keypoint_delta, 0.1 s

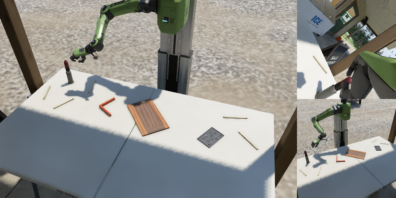R -529 967 1555, -39 88 26, -91 -35 -20, 7, tips 18 31 106, 18 63 108, 6 43 74, -10 40 66. Base. Camera 1197, -1 65 76, 100 1 0

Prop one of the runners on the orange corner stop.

R522533508523508497521512499t500500500i500500499m500500500r500500500 B500500500
